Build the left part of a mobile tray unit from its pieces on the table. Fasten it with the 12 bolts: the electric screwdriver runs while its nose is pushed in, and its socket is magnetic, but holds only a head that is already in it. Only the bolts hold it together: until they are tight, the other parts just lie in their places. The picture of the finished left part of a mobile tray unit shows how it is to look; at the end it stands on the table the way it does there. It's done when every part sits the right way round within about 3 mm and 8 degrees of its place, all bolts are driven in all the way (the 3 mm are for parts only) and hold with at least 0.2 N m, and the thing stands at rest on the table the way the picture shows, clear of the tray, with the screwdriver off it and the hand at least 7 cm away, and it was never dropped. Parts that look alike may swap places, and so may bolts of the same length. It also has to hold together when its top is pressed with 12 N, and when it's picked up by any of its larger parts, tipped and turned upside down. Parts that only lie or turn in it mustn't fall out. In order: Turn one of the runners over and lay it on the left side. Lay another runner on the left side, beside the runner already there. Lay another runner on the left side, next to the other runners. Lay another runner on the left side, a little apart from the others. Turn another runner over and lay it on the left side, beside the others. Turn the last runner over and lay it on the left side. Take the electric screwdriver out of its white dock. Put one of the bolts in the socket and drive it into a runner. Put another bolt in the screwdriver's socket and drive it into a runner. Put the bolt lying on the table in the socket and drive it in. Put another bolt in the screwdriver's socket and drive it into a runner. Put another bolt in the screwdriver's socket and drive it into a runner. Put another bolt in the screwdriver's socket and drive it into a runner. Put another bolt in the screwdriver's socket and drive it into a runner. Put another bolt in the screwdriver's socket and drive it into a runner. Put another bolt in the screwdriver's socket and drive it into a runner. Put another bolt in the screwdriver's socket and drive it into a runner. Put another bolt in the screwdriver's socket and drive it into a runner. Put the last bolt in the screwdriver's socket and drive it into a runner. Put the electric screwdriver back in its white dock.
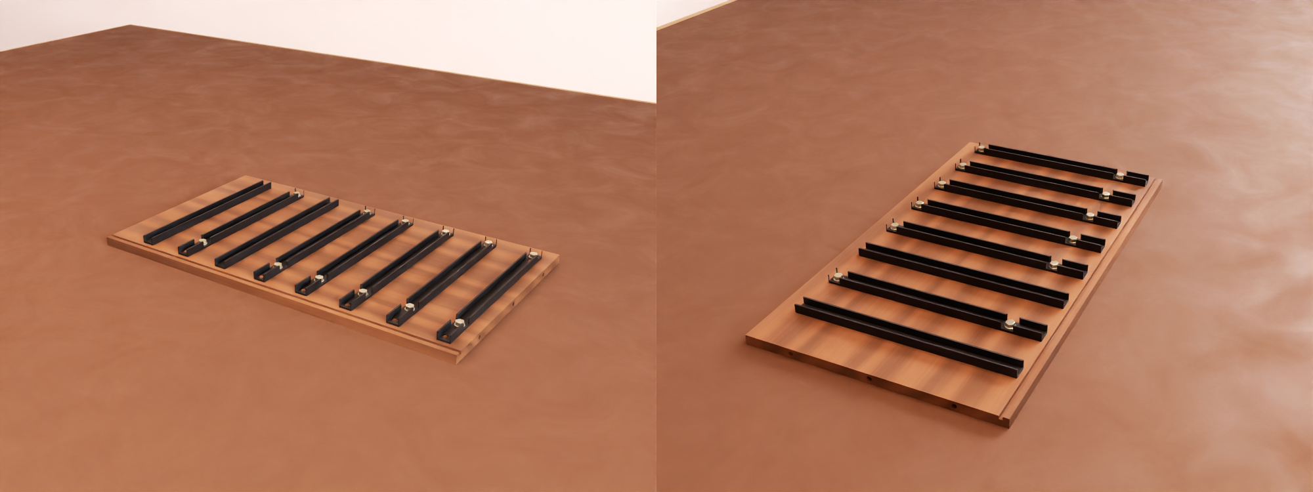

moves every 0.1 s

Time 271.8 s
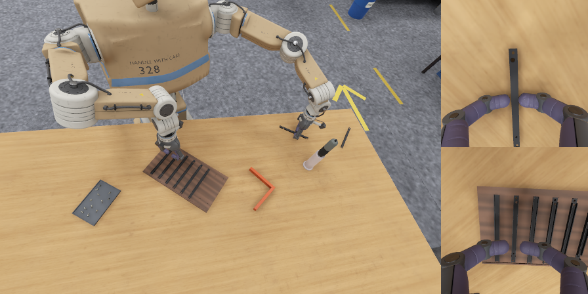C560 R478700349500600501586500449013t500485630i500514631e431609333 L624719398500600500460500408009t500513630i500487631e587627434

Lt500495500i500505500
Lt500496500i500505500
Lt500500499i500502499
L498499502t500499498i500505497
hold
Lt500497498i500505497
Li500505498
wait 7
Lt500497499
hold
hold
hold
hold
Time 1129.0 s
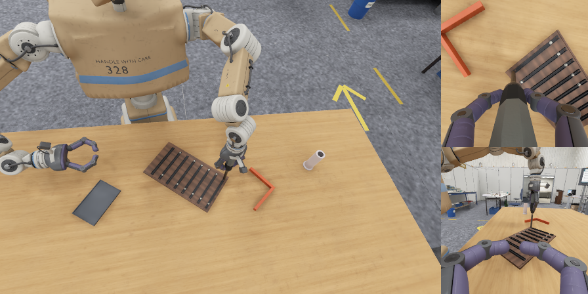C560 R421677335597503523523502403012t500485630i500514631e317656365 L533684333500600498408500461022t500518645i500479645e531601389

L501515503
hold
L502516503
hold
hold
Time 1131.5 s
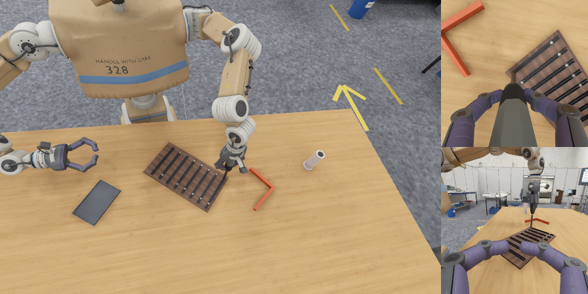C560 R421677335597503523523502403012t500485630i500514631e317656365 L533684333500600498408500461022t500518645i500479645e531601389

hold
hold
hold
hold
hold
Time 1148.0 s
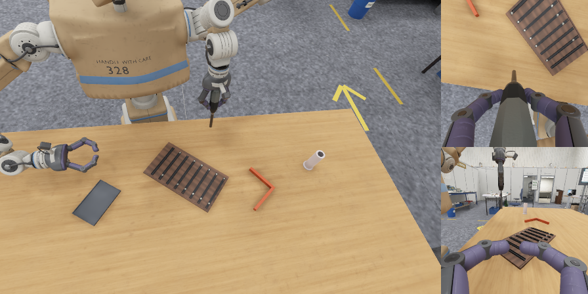C560 R421677335597503523523502403012t500485630i500514631e318656365 L515651376501600498408500461023t500519645i500480646e545572424

B504527496
B506539494
R503498502 B508549493
B509557492
B510563491
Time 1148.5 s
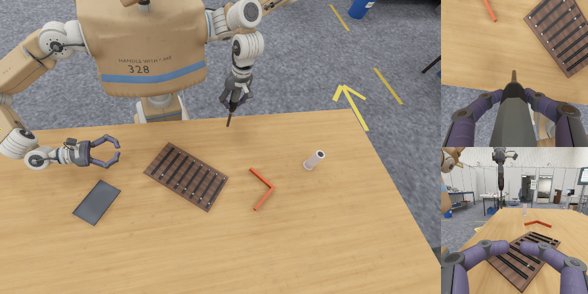C560 R441677340598503521521502402012t500485630i500514631e337656372 L536651379500600498407500463022t500519645i500480646e566573427

B511566490
B511566490
B510565490
B509559491
B508552492
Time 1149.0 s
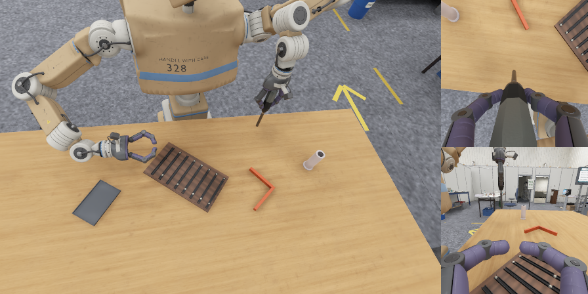C560 R471677346598504517517502402012t500485630i500514631e368656382 L567651382500600498406500467022t500519645i500480646e599572428

B506541494
B505532496
B503518498
B501509499
B501510498
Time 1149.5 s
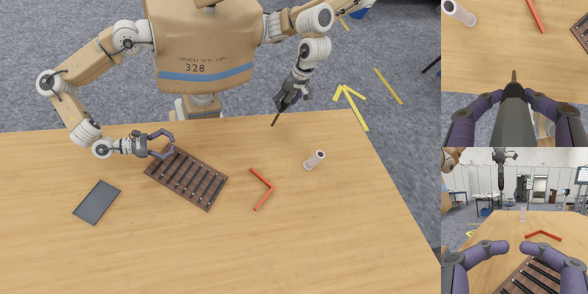C560 R483677349599504516516502401012t500485630i500514631e381656386 L580651383500600498405499468022t500519645i500480646e613572429

B502520497
B502532496
B503544494
B504553493
B505561492
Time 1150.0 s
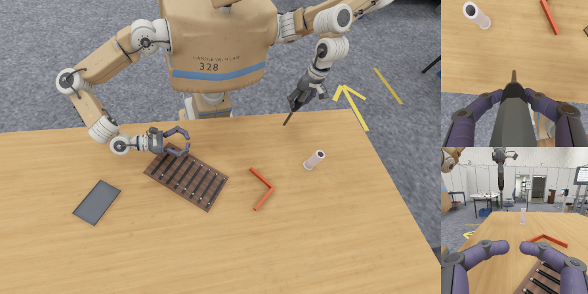C560 R499677353599503514514502401012t500485630i500514631e398656392 L597651386500600498405500469022t500519645i500480646e631573431

B505566492
B506568491
B506567491
B505562492
B504556493
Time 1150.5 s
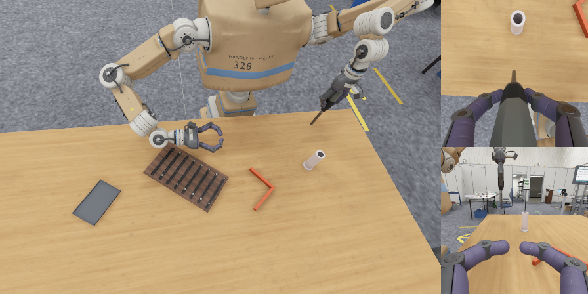C560 R530677360599504511511502401012t500485630i500514631e430656402 L628651389500600498404500472022t500519645i500480646e663572434

B504547494
L498497501 B503537495
B502525497
B501513499
hold
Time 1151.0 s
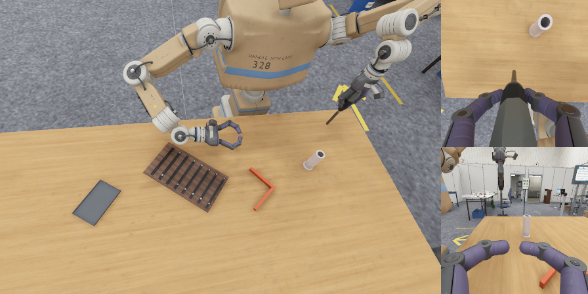C560 R546676363599504510510502401012t500485630i500514631e446656407 L645651391500600498403499474022t500519645i500480646e679572435

Li500534483
hold
hold
hold
hold
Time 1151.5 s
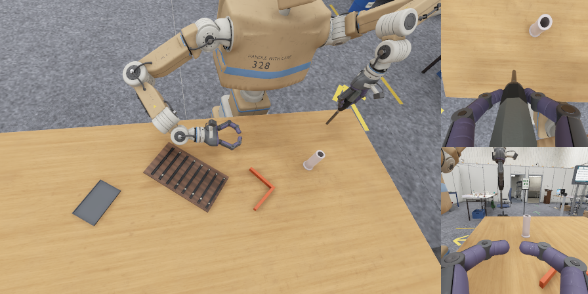C560 R545677363599503510510502401012t500485630i500514631e446656406 L644651391500600498403500474022t500519645i500480646e679572435

hold
hold
hold
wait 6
L498498495
L494499486
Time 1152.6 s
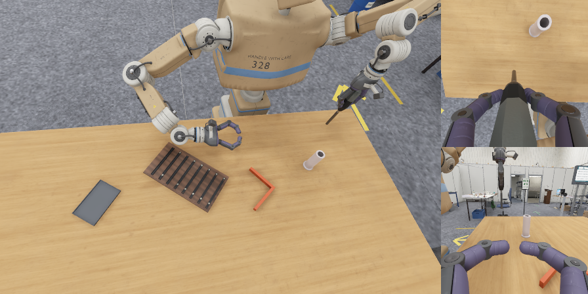C560 R545677363599503510510502401012t500485630i500514631e446656406 L643651390500600498403500474022t500519645i500480646e679572434

L489498475
L486497466
L487498464
L489500466
L490500470
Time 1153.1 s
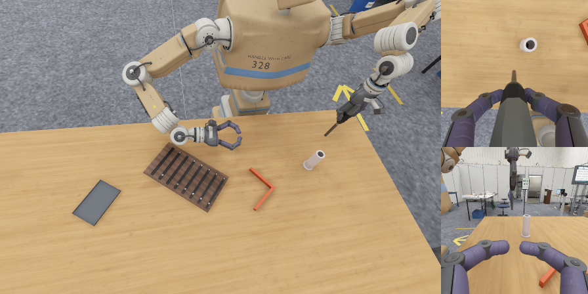C560 R545677363599503510510502401012t500485630i500514631e446656406 L638651373500600499404500474022t500519645i500480646e666574423

L490500475
L490500475
L490501474
L490500475
L492500480
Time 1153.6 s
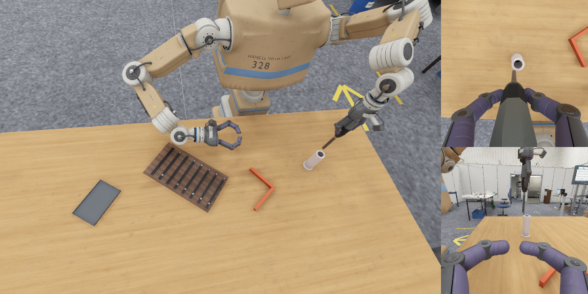C560 R545677363599503510510502401012t500485630i500514631e446656407 L633653358500600499403500474022t500519645i500480646e651578414

L496499488
hold
hold
hold
L500498502
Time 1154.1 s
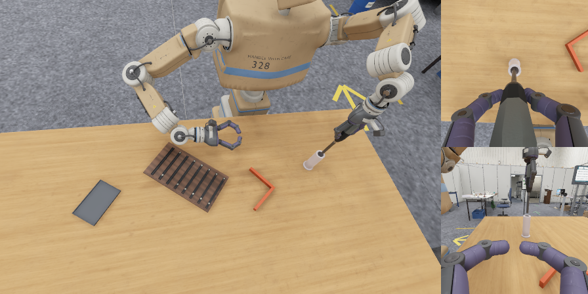C560 R545677363599503510510502401012t500485630i500514631e446656407 L632653355500600498403500474022t500519645i500480646e648579412

hold
hold
hold
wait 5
L501502502
L500511502
